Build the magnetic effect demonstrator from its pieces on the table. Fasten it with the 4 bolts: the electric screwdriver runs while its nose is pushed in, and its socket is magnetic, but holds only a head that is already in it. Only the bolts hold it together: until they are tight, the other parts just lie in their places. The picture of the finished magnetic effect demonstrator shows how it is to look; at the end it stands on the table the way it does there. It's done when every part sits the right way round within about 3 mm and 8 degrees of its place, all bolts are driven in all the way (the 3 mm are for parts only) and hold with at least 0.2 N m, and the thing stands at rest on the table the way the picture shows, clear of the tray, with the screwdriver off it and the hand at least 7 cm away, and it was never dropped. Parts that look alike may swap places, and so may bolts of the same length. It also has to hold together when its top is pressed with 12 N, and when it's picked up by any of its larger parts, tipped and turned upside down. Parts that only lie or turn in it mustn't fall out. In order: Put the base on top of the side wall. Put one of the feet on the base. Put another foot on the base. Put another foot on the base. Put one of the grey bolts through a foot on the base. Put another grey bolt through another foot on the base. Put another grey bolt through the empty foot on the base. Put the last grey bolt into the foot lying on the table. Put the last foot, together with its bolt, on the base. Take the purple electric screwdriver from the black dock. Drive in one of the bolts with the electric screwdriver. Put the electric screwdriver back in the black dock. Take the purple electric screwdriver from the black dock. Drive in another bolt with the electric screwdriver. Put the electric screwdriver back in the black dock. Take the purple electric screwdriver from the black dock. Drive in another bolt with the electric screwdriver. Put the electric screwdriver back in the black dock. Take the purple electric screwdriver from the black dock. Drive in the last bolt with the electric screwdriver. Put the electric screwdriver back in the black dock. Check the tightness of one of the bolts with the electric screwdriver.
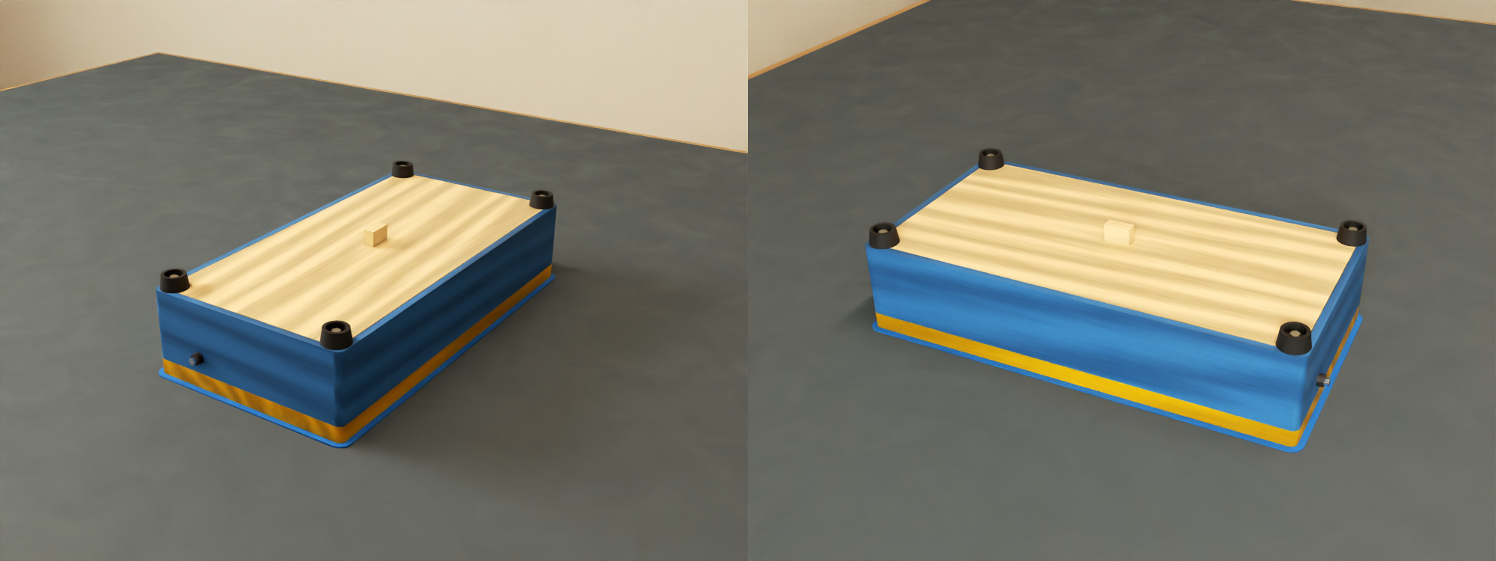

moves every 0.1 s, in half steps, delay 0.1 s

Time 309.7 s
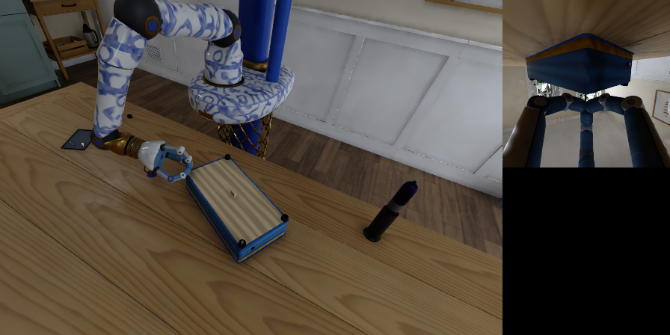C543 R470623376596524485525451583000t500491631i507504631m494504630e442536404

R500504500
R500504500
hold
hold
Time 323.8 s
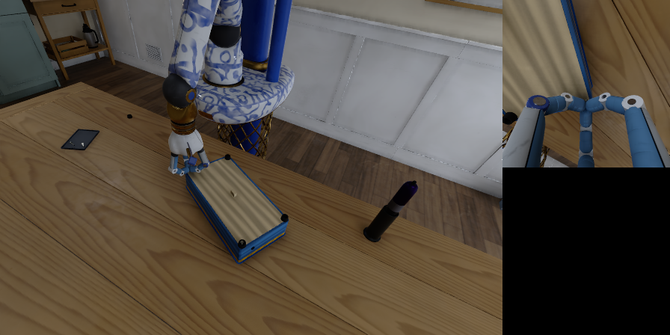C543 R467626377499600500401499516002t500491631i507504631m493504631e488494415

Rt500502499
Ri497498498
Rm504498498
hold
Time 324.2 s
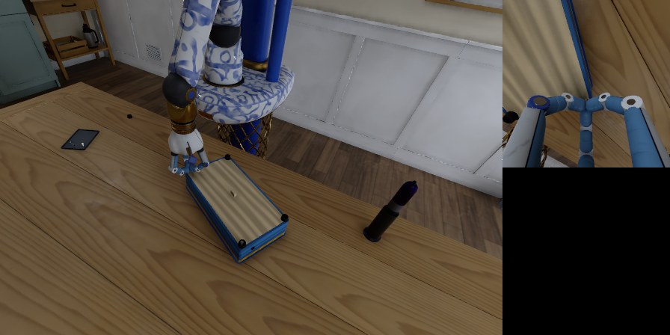C543 R467626377499600500401499516001t500491631i507504631m493504631e488494415

hold
Ri496498497
hold
Rm504499497
hold
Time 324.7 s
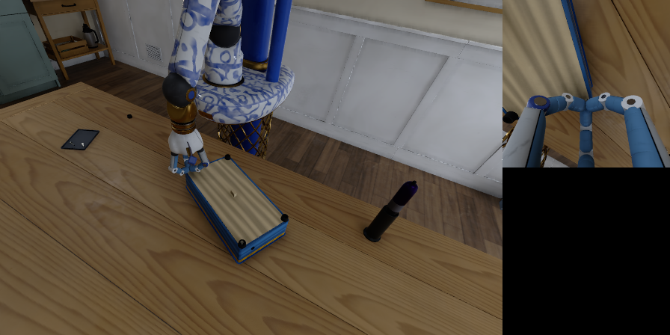C543 R467626377499600500401499516001t500491631i507504631m493504631e488494415

hold
hold
hold
Rt500502500
hold
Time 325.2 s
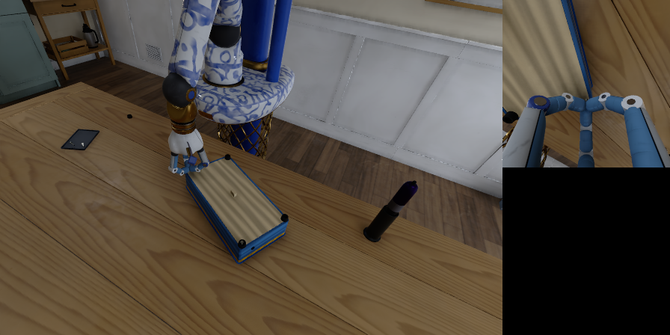C543 R467626377499600500401499516001t500491631i507504631m493504631e488494415

hold
hold
hold
hold
Rt500501500
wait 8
Rm505499497
hold
hold
hold
hold
hold
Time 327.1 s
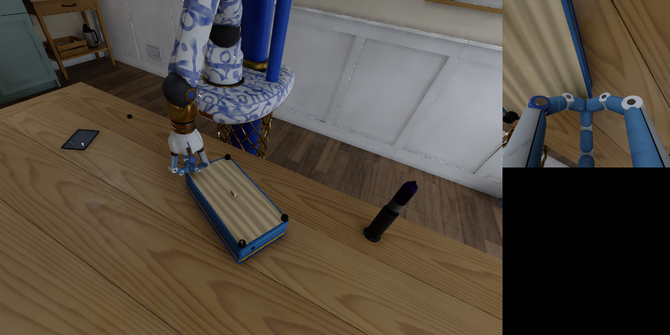C543 R467626377499600500401499516001t500492632i507504631m493504632e488494415

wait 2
R500494500
R500486500
R502474498
R508466497500498500500
R519468492500494500500
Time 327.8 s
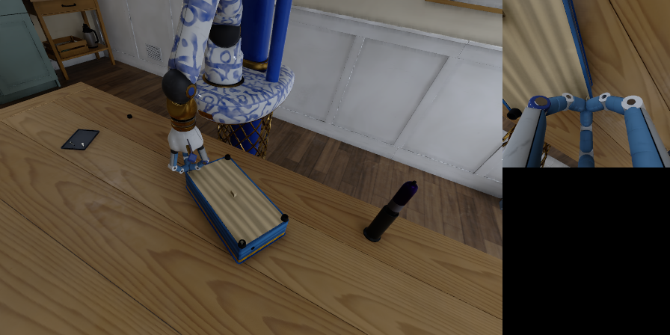C543 R467622377499600500401499516001t500492632i507504631m493504632e489491418

R532476485500492500500
R551484471500488500500
R573488459500484500500
R587492455500482500500
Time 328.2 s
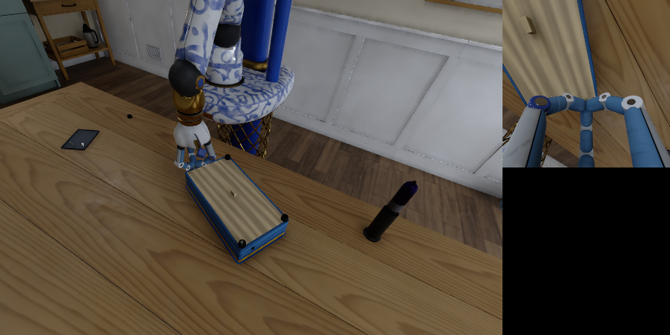C543 R476617372499600500400499508001t500492632i507504631m493504632e495491419

R592496451500480500500
R594500449500480500500
R594502451500480498500
R595502454498480498500
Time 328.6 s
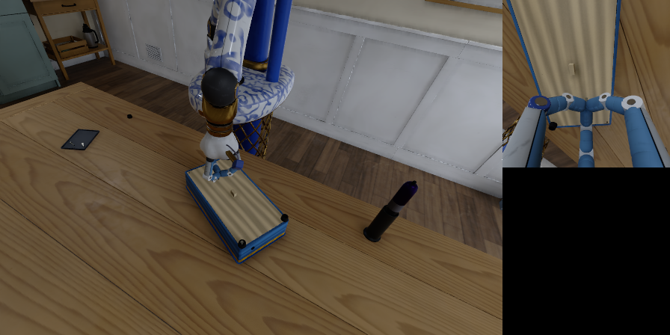C543 R495617361499600501400499494001t500492632i507504631m493504632e505496416

R593498455498482500500
R593500453498482500500t500500501i496497496
R592504449500480498500
R588506449500480498500m505500497
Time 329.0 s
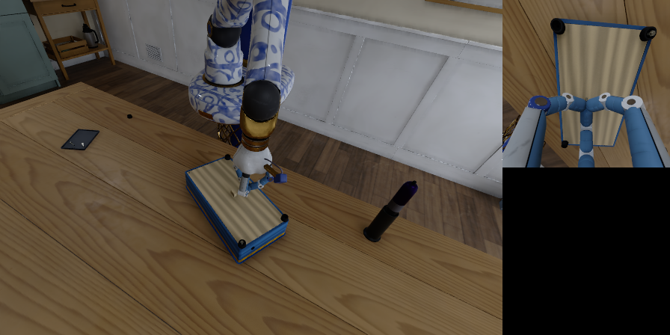C543 R515617351499600500402499480001t500491632i507504631m493504632e513504413

R579506454498484500500t500501500
R566510467498486500500t500501499m504500497
R549514475498488498500
R532518481498492498500
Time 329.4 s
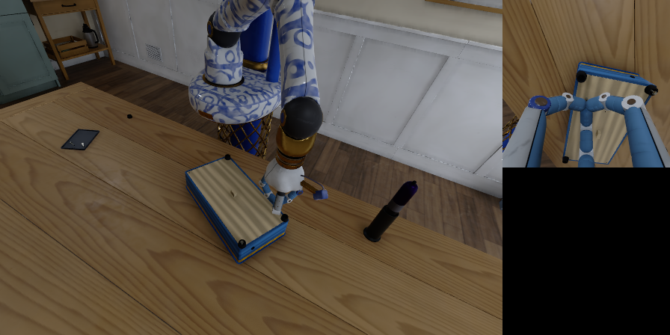C543 R531619342499600501405499468001t500491632i508504631m493504631e519514409

R521516488498494498500
R513510495
hold
hold
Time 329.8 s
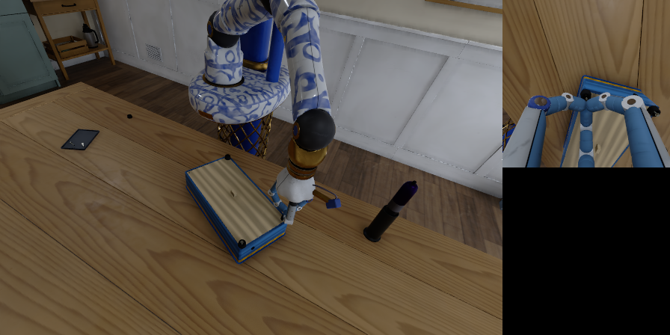C543 R535622340500600500406500465001t500491632i508504631m493504631e520517408

hold
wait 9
Rm504500498
hold
hold
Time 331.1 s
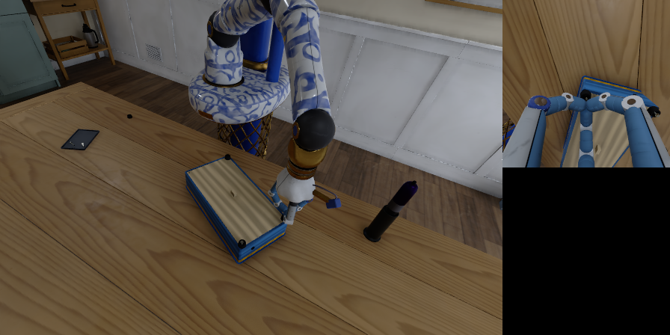C543 R535622340500600500406500465001t500491632i508504631m493504631e520516408

hold
R500500500
R500504500
R502508500
R502508500
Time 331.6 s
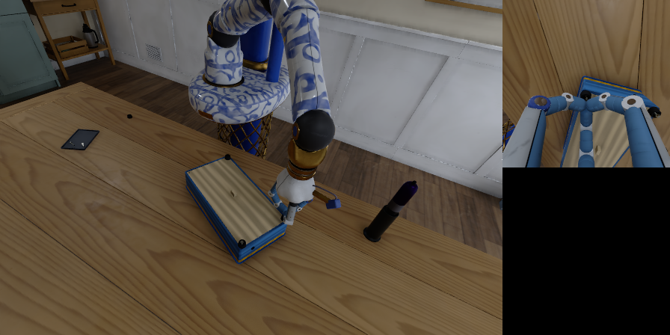C543 R535623340500600500406500465001t500491632i508504631m493504631e520517407

R502506502
R498506504
R498506504
R498504502
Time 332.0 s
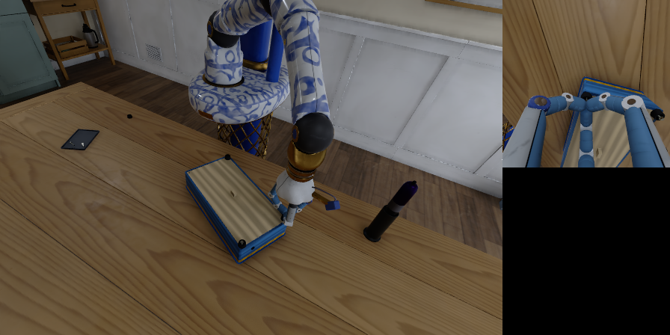C543 R535624340500600500406500465001t500491632i508504631m493504631e520517407

R498506500
R498508500
R500500500
R502500498i496498498
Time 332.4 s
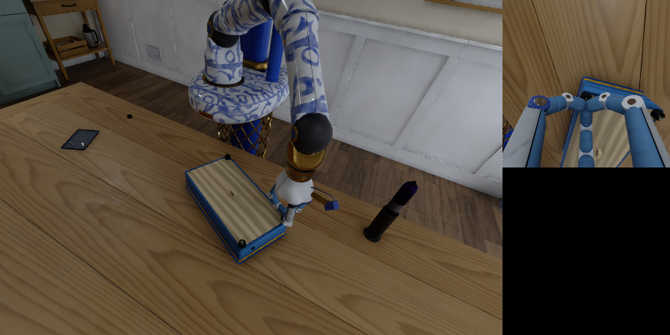C543 R535624340500600500406500465001t500491632i508504631m493504631e520517407

hold
hold
hold
hold
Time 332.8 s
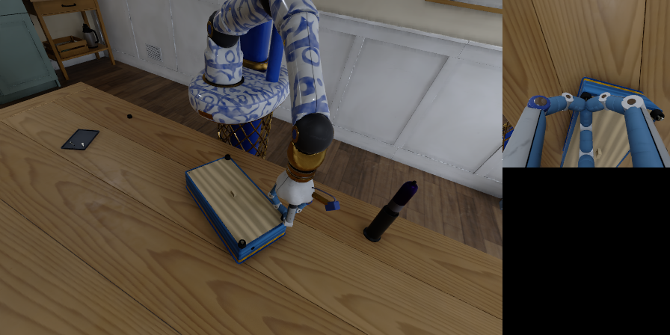C543 R535624340500600500406500465001t500491632i508504631m493504631e520518407

hold
hold
hold
hold
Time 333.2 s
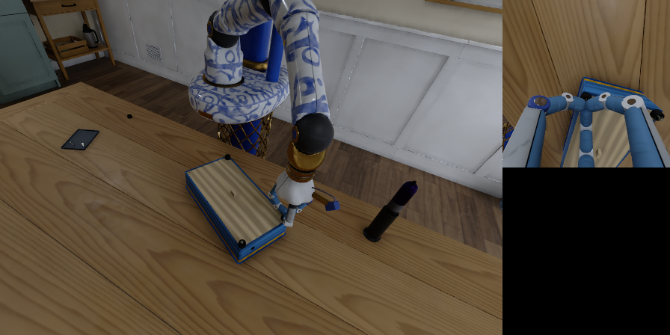C543 R535624340500600500406500465001t500491632i508504631m493504631e520518407

hold
R500498500
R500494500
R500490500
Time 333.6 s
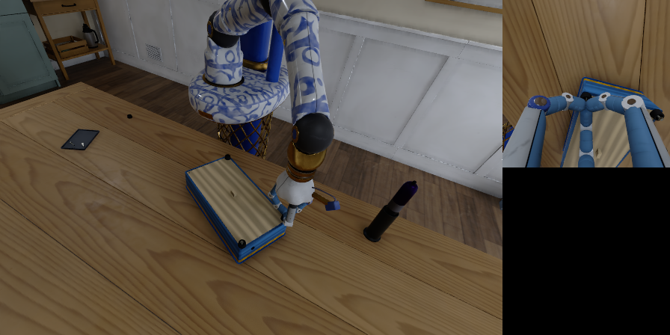C543 R535623340500600500406500465001t500491632i508504631m493504631e520517407

R500490500
hold
hold
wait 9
Rm503501498
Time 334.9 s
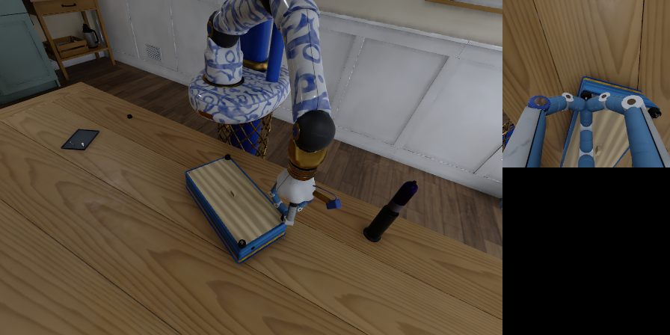C543 R535622340500600500406500465001t500491632i508504631m493504631e520517407

hold
Ri495498496
Ri496498497m503499498
hold
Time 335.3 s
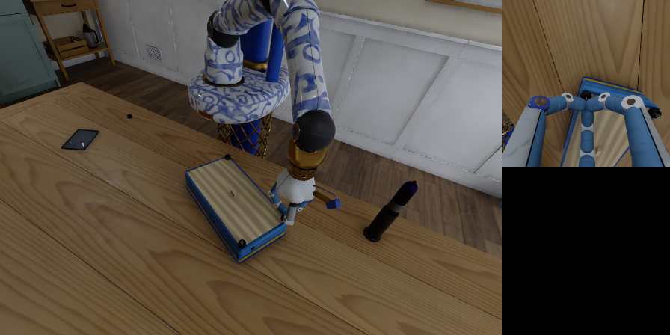C543 R535622340500600500406500465001t500491632i507504631m494506631e520517407

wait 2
R500504502i496499497
R500508502t500502499m502498498
R500508502
R498506502
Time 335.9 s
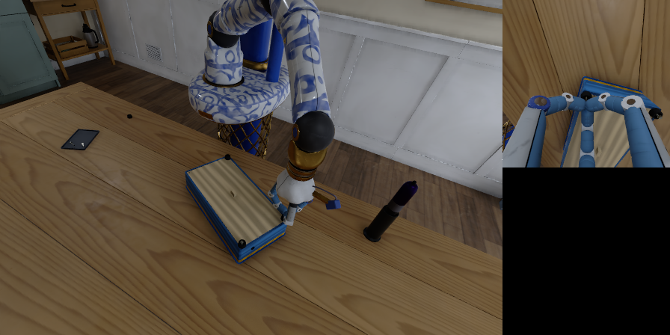C543 R535623340500600500406500465001t500491632i507504631m494506631e520517407

R498504502
R498504502
R498506500
R498506500i496499498m503497499
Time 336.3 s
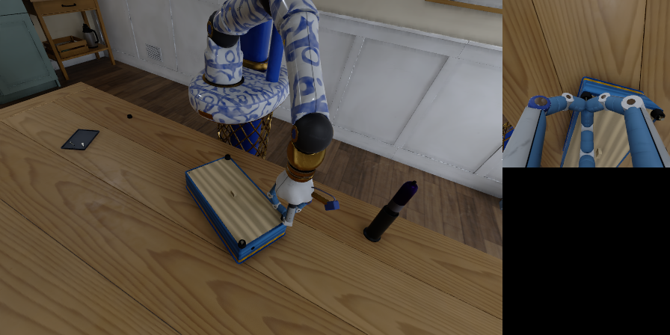C543 R535624340500600500406500465001t500491632i507504630m493506631e520517407

R500500500
R502500498
hold
R500502500
